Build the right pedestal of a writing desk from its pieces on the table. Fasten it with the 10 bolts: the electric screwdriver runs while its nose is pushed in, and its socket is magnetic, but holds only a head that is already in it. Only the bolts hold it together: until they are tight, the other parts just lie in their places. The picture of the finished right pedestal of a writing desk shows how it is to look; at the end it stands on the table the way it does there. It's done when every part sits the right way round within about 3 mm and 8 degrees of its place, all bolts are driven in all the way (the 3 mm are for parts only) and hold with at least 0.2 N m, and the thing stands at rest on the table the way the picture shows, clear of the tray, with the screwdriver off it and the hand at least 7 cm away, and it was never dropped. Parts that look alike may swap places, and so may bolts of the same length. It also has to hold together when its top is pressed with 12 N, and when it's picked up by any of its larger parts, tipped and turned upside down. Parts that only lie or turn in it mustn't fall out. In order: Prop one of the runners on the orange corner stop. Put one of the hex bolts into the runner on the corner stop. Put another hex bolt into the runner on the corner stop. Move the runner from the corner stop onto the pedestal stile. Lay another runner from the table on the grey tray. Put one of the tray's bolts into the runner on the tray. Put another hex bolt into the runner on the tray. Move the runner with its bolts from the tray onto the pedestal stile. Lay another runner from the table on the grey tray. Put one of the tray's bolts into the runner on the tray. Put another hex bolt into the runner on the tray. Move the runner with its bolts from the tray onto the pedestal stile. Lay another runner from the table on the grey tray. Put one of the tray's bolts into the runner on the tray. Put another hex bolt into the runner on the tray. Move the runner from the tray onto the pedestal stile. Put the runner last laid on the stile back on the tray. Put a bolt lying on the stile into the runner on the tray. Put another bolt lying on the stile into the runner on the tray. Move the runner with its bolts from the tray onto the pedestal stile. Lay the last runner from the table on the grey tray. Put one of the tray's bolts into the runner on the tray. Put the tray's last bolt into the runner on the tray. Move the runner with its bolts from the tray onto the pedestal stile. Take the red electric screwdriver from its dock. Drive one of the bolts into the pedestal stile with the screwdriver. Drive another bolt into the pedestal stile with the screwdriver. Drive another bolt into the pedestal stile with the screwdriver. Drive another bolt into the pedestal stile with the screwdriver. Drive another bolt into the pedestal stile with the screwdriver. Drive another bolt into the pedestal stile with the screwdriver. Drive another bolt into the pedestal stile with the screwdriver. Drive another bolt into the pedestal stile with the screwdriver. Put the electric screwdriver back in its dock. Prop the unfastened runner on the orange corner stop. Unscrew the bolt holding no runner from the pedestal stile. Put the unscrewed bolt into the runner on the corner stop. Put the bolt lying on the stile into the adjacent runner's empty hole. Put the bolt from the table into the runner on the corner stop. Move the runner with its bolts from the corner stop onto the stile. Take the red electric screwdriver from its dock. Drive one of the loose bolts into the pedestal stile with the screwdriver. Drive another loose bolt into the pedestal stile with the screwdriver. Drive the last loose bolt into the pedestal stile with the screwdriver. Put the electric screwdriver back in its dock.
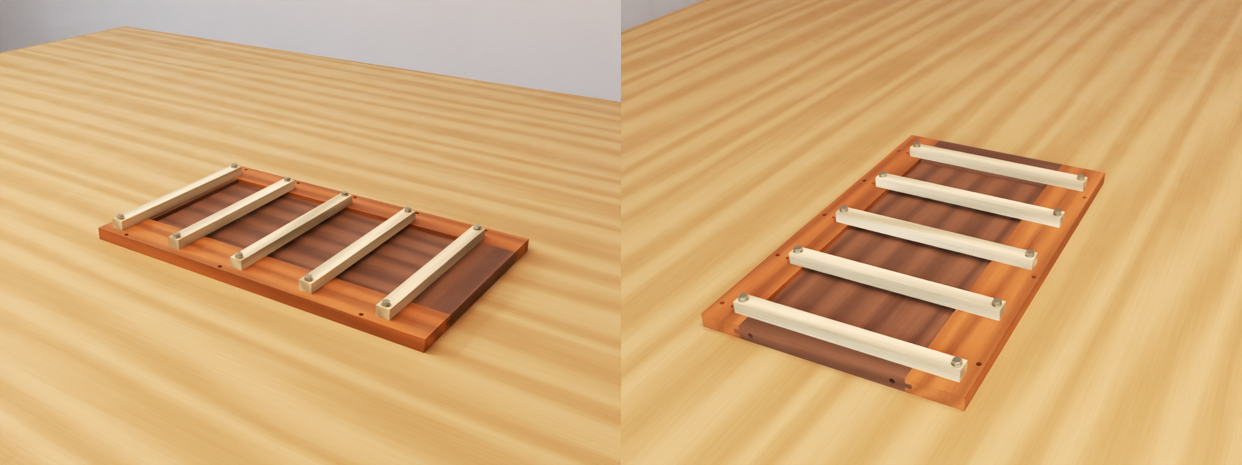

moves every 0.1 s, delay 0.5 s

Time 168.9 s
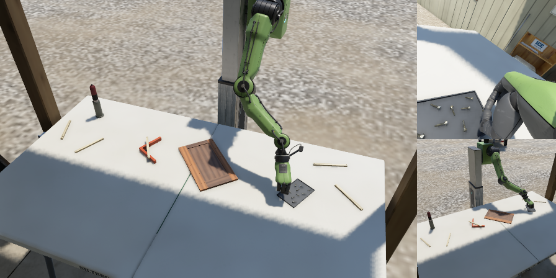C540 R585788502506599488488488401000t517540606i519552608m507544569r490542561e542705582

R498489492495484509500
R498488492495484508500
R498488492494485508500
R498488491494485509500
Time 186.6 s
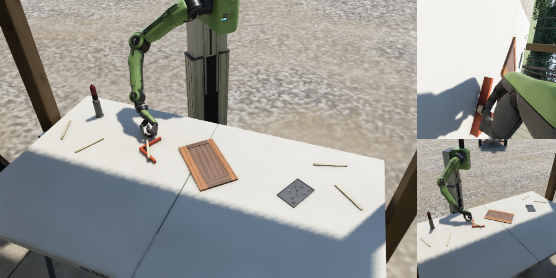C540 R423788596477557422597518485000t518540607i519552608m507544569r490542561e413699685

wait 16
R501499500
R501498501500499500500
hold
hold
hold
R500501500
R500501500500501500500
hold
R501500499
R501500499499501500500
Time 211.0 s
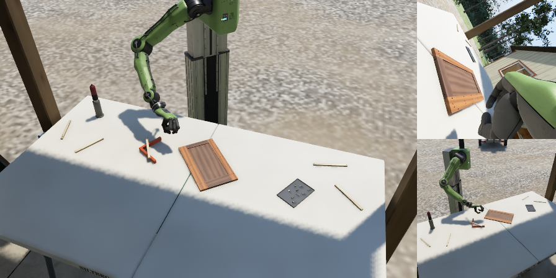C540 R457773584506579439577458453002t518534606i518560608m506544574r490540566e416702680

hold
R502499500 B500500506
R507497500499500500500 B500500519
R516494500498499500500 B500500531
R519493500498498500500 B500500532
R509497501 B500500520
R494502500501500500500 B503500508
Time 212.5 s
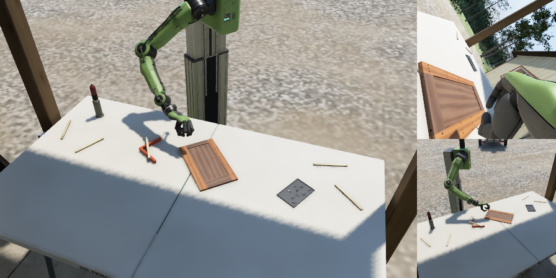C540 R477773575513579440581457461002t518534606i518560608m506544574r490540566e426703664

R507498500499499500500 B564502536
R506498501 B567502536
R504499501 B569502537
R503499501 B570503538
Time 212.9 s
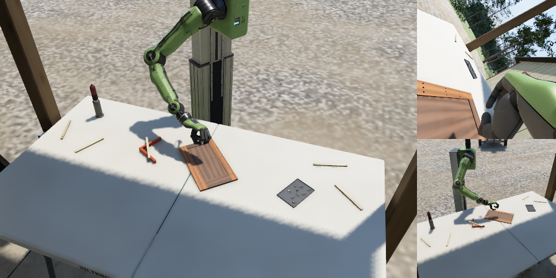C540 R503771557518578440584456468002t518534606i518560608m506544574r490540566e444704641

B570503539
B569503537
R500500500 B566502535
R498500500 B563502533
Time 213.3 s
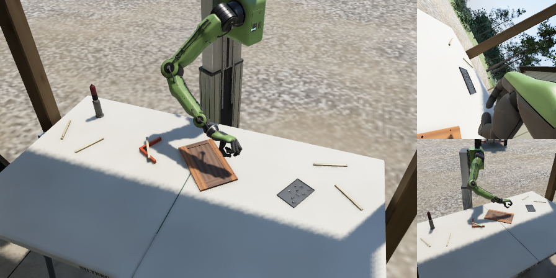C540 R535771537524578442587456477002t518534606i518560608m506544574r490540566e464704618

R497500500 B559502532
R497500500 B554502529
R496501499 B548501525
R495501499501501500500 B541501521
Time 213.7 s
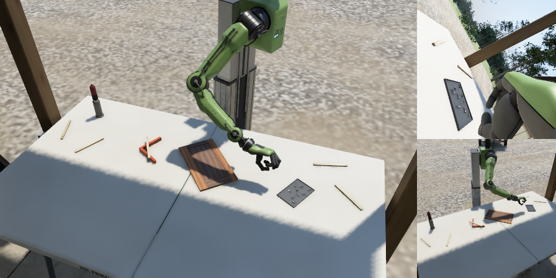C540 R581771514532578445589456489002t518534606i518560608m506544574r490540566e502704581

R494501499 B533501518
R494501498 B525501514
R493502497500501501500 B517501509
R492502497501501501500 B509501504
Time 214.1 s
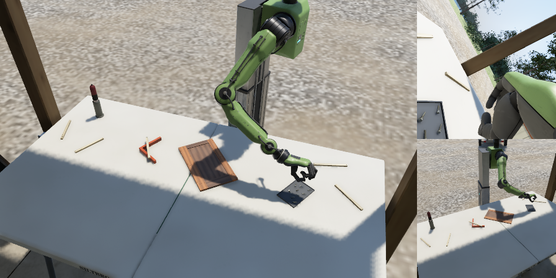C540 R614771500537578449590456497002t518534606i518560608m506544574r490540566e529704561

R491503497
R492502497501501500500
R496501499
hold
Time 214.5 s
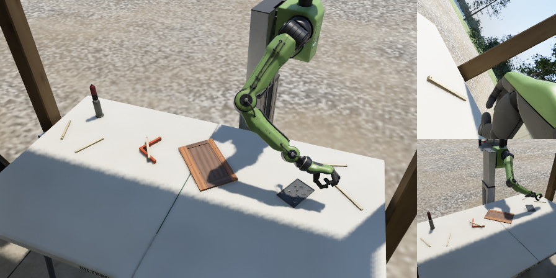C540 R631772493538578451590456501002t518534606i518560608m506544574r490540566e543703551

hold
R500500500
hold
hold
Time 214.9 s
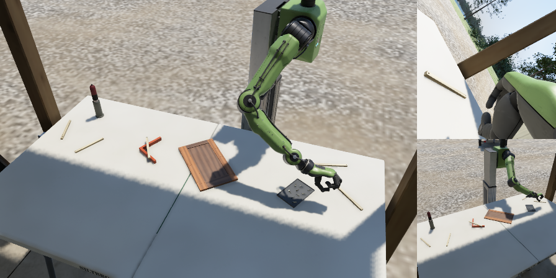C540 R629773491537579452590457499002t518534606i518560608m506544574r490540566e543703551

R500500500
R499500499
R500500500 B500500500
hold
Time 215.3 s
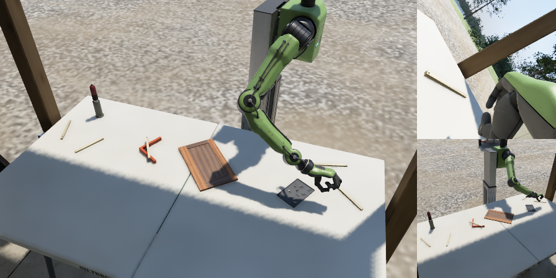C540 R630773491537580452590457499002t518534606i518560608m506544574r490540566e543703551

R498501501502501500500
R495502501504502501500
R490505502507504501500
R485507503511506501500
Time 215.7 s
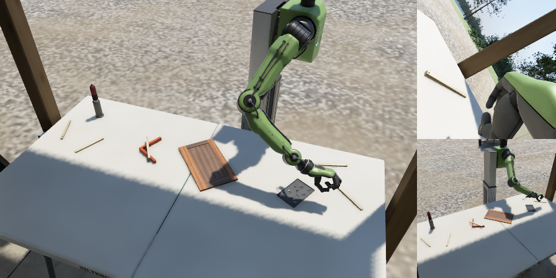C540 R629773491537580452590457499002t518534606i518560608m506544574r490540566e544703550

R482508503513508502500
R481508504514510502500
R480508504514511502500
R479508504514511502500
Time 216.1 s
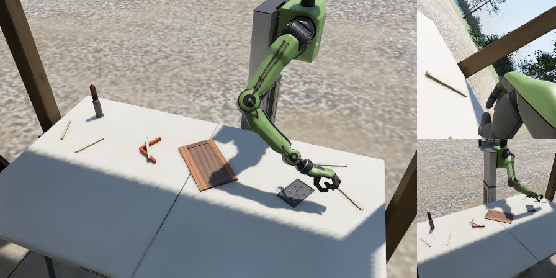C540 R628774491535582455591458495002t518534606i518560608m506544574r490540566e543701550

R480508504513511502500
R480508504513512501500
R480508504513513501500
R480507504512513502500
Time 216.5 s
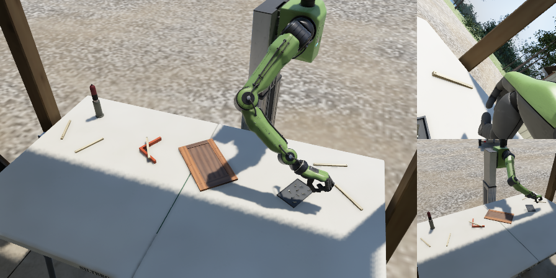C540 R620778493528590468590463475002t518534606i518560608m506544574r490540566e540697549

R480507503511513502500
R480508503510514501500
R481508504510515500500
R481507504510515500500
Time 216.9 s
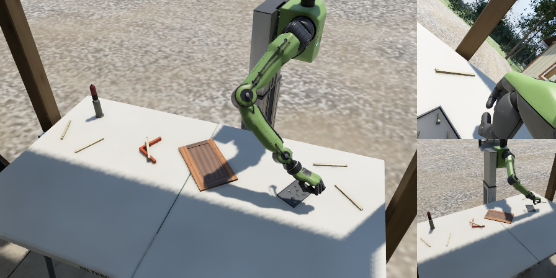C540 R610782495522596482584472453002t518534606i518560608m506544574r490540566e537693548

R482506503509514501500
R483506503507513501500
R487504503506511500500
R491503502504508500500
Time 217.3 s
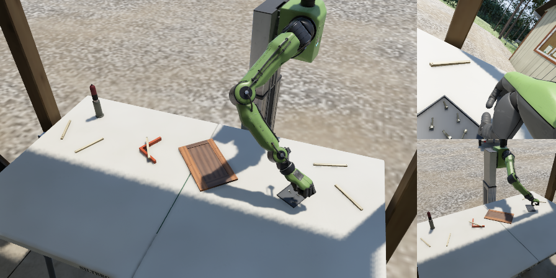C540 R601786497518598495572483433002t518534606i518560608m506544574r490540566e536690548

R495501501502504500500
R498500501501502500500
hold
R500500500
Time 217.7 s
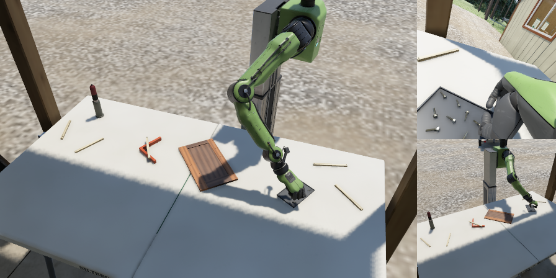C540 R594789498517598503556493418002t518534606i518560608m506544574r490540566e534688548

hold
hold
hold
hold
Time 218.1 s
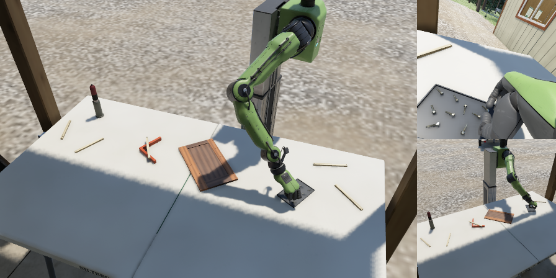C540 R591789499518598506551496414002t518534606i518560608m506544574r490540566e534688548

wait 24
R502503502500502499500
R504506503500504497500
R506510504499503497500
R507511504498502498500
R506510503498501499500
R502508501498500500500
R500505500499500500500
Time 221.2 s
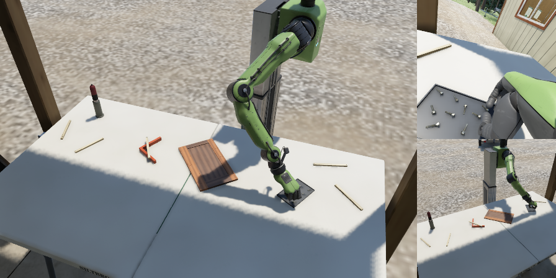C540 R592790499519598505549495413002t518534606i518560608m506544574r490540566e534690550

hold
hold
hold
hold
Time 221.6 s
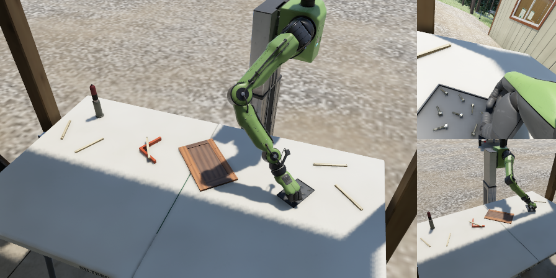C540 R594795500522598502547491412002t518534606i518560608m506544574r490540566e535697555

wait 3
R500501500
hold
R500501500
R500501500500500500500
hold
R500501500
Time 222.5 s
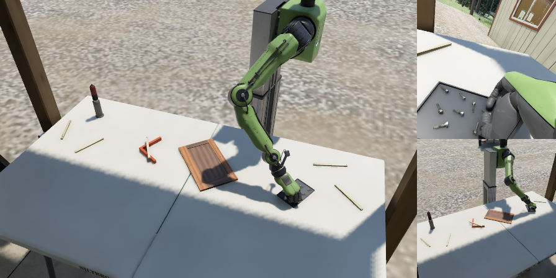C540 R594796500522598502547491412002t518534606i518560608m506544574r490540566e535698556

hold
R500500500
hold
hold
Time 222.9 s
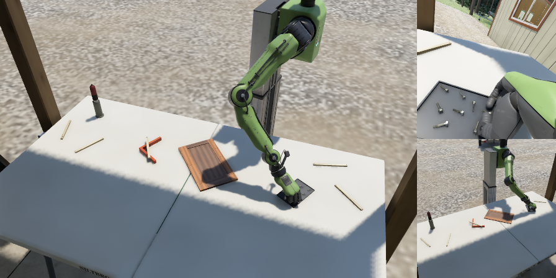C540 R594796500522598501547491412002t518534606i518560608m506544574r490540566e535698556

hold
hold
hold
hold
R501500500500500500500
hold
hold
R500500500t500500501
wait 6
Rt500504500i501495500
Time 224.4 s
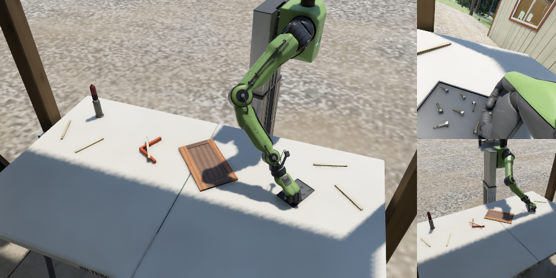C540 R594796500522598501547491412002t518535607i518560608m506544574r490540566e535699556

R500501500
Ri501495500
Ri500495500
Ri500496500
Rt499503500
Rt499504500
Rt500500499
Rt501501498i501497498m500500498r500500498
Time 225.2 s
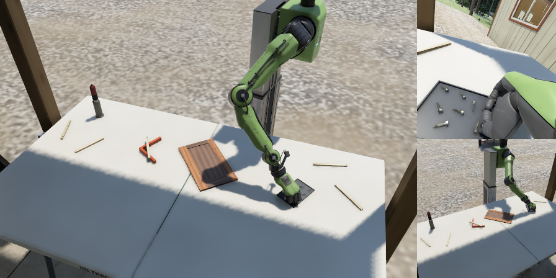C540 R594796500522598501547490412000t518539606i519554608m506544574r490540566e535699556

Rm500500497r500500497
Rt500502499i500497498m500500497
Rm500500497r500500497
Rm500500497
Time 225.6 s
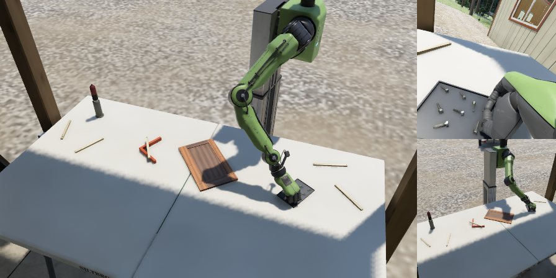C540 R594796500522598501547490412000t517540607i519553609m506543574r490540566e535699556

Rr500501498
hold
R500496500
R501490500501500501500r500500499
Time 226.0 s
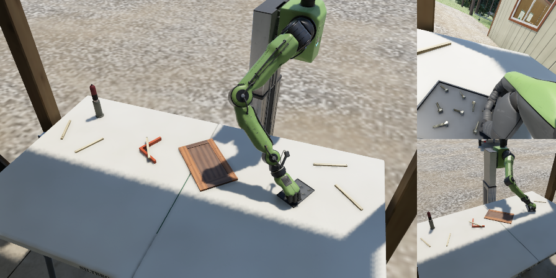C540 R594796500522598501547490412000t518539606i519552608m506543571r490540563e535699556

R501487499502499501500
R500488500502499501500
R500492501
R500496501501500500500
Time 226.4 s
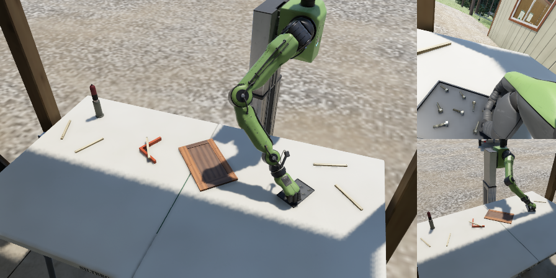C540 R594796500522598501547491412000t518539606i519552608m506544569r490541561e535698556

hold
R500500500
hold
hold
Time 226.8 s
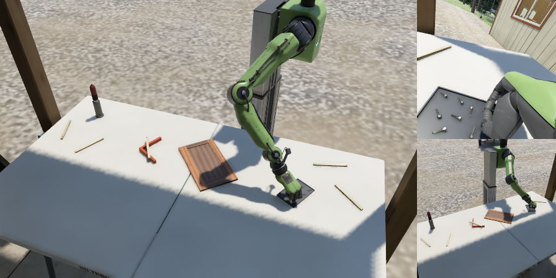C540 R594791500520598504548494412000t518539606i519552608m506544569r490541560e534692551

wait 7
Rt501502499
hold
hold
hold
hold
hold
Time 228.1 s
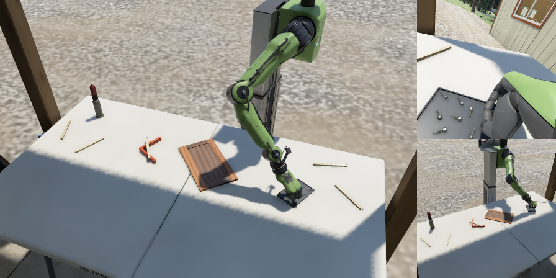C540 R594791500521598505548494412000t518539606i519552608m506544569r490541560e534692551

hold
hold
hold
hold
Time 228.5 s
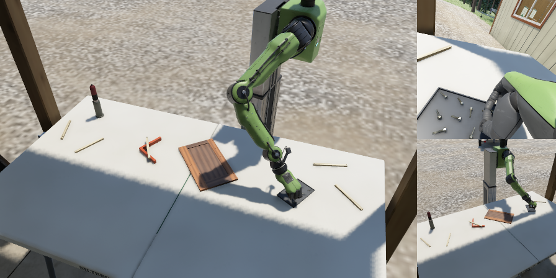C540 R594791500521598505548494412000t518539606i519552608m506544569r490541560e534692551

hold
hold
hold
hold
hold
hold
hold
hold
Rt500502499
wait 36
R502499498499499500500
R507496494497497501500
R514493488494496502500
R521489481491494502500
R527486476488492502500
R531483472486492503500
R531482472486493503500
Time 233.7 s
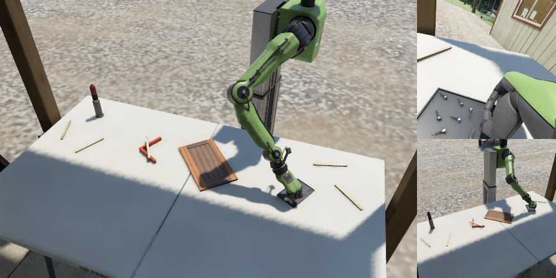C540 R596790499520598503549492413000t518539606i519552608m506544569r490541560e534692551

R530483474487495502500
R525487478489497502500
R518491483492498501500
R511494489495499500500
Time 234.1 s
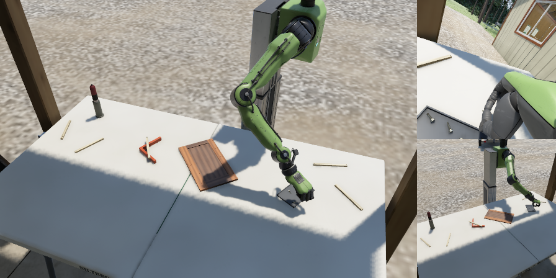C540 R606784488517598488559480421000t518539606i519552608m506544569r490541560e539695548

R505497494
R502500498499500500500
hold
hold
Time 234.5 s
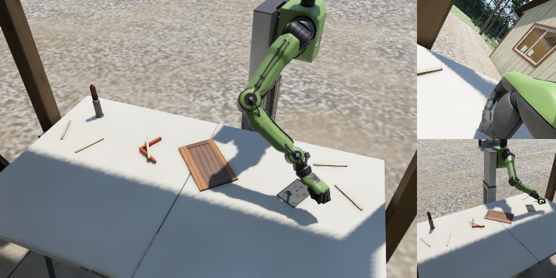C540 R616778479515595475564471429000t518539606i519552608m506544569r490541560e543699547

hold
hold
R499500500 B500500498
R498500500 B500500497
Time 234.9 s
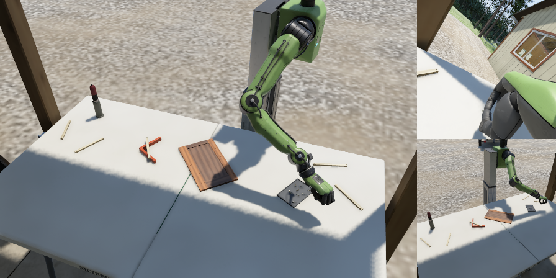C540 R618777477515595472564469430000t518539606i519552608m506544569r490541560e545701547

R497500500 B500500495
R497500499500501500500 B500500493
R496500499 B500500492
R496499499500501500500 B500500491
R497499499 B500500489
R497500500500500500500 B500500487
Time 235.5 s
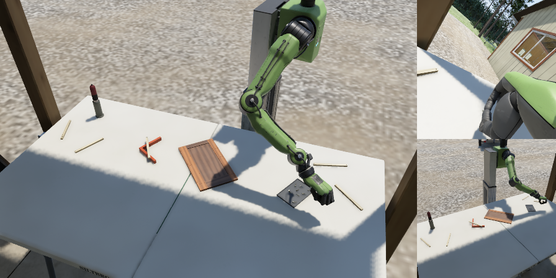C540 R617777477515595472564469430000t518539606i519552608m506544569r490541560e545701547

R496501500 B500500486
R497500500500501500500 B500500486
R498500500 B500500484
R498500500500501501500 B500500483
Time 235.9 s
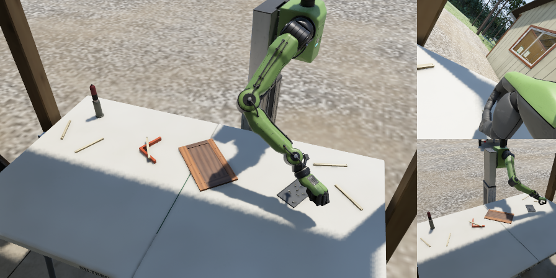C540 R611777476514595472561469427000t518539606i519552608m506544569r490541560e541700548

R497500499 B500500482
R497500499 B500500481
R497500500 B500500480
R497500500501501500500 B500500479
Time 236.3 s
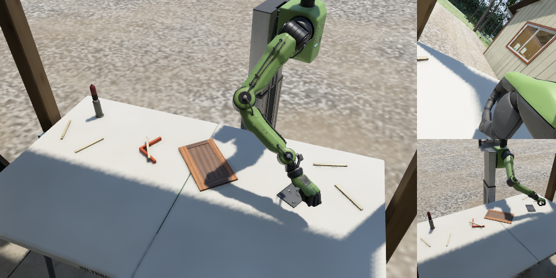C540 R603778475512595472558470424000t518539606i519552608m506544569r490541560e537699551

R498500500 B500500478
R499500500 B500500477
R499500500 B500500477
R499500500 B500500477
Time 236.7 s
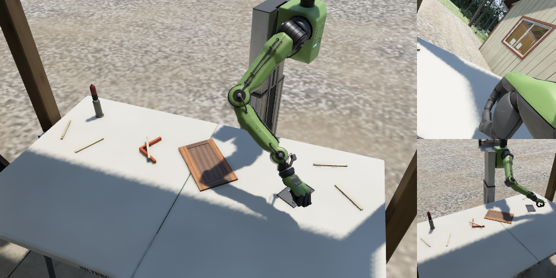C540 R592778475510595471553471420000t518539606i519552608m506544569r490541560e531698554

R499500500 B500500476
R499500500 B500500475
R499500500 B500500475
B500500476
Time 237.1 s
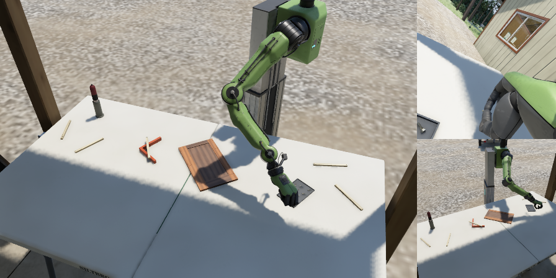C540 R580778476508596471547471416000t518539606i519552608m506544569r490541560e525698559

B500500476
B500500476
B500500475
B500500476
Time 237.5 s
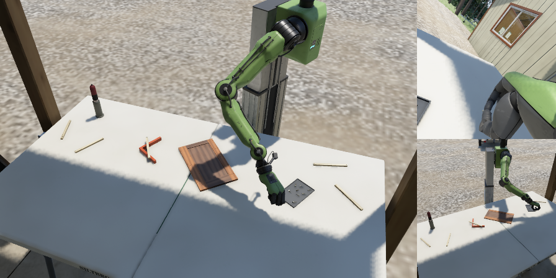C540 R567778478505596471540471413000t518539606i519552608m506544569r490541560e519698565

B500500476
R501499500 B500500477
B500500478
R502500500 B500500479
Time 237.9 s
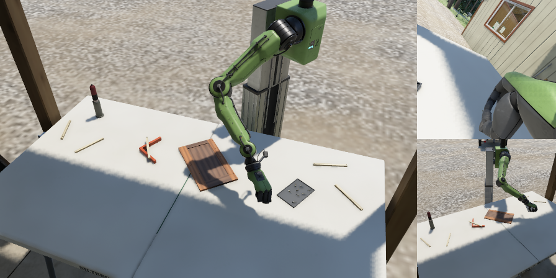C540 R555778481503596471534471410000t518539606i519552608m506544569r490541560e513698571

R502500500 B500500479
B500500479
R501499500 B500500480
R502500499 B500500482
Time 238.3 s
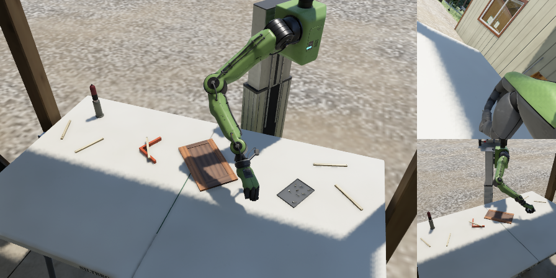C540 R544778485501596471528471408000t518539606i519552608m506544569r490541560e510698576

R503500499499499500500 B500500483
R503500499 B500500484
R503499500 B500500485
R503499500 B500500487
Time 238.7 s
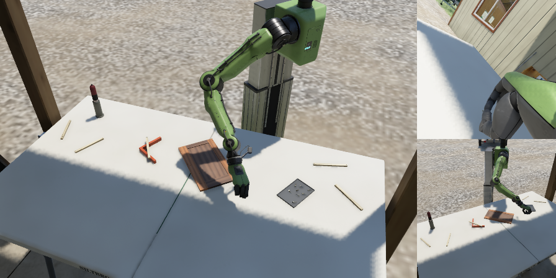C540 R535778488499596470522471407000t518539606i519552608m506544569r490541560e506698582

R503500500 B500500488
R503500499499499500500 B500500489
R503500499 B500500490
R503500500 B500500492
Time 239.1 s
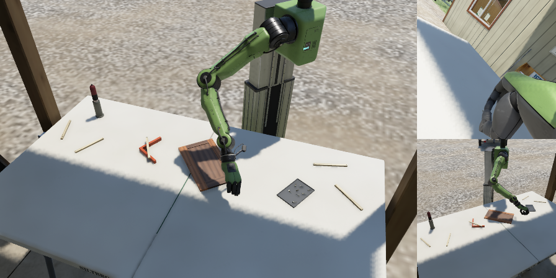C540 R527778492498595470517470406000t518539606i519552608m506544569r490541560e502699589

R504499500 B500500494
R504499499499499500500 B500500496
R504499499 B500500497
R504499499
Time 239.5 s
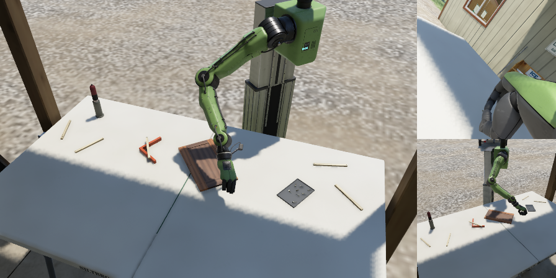C540 R523778494497595469515470406000t518539606i519552608m506543569r490541560e501700592

R503499499 B500500499
R502500499 B500500499
B500500498
B500500497
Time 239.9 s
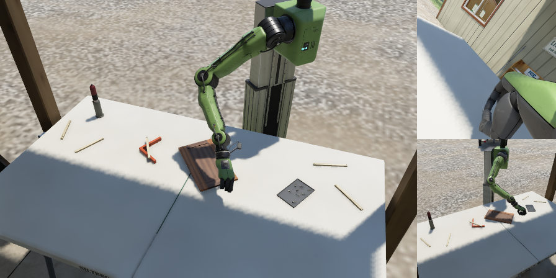C540 R522778496497595469514469406000t518539606i519552608m506543569r490541560e501700593

R499500501 B501500496
B501500495
R498500500 B501500495
R498500500 B500500494
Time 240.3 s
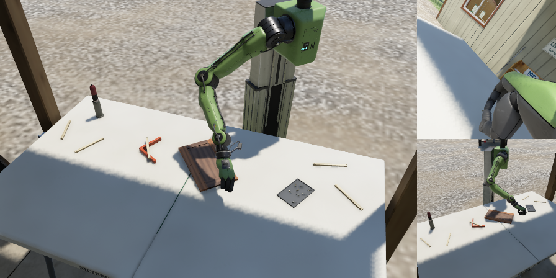C540 R522777495497595468514469406000t518539606i519552608m506543569r490541560e501701594

R498500501 B501500492
R498500502 B501500491
R498500501501501500500 B501500491
R498500500 B501500490
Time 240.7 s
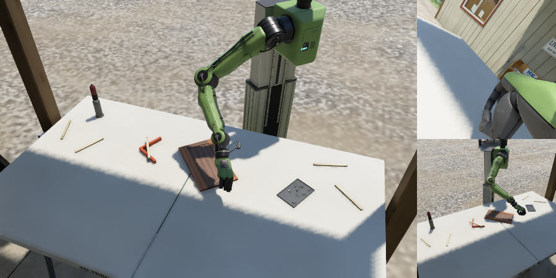C540 R520778496496595468513469406000t518539606i519552608m506543569r490541560e500701595

R498499501 B501500489
R498500501 B501500488
R499500501 B501500487
R499500501 B502500486
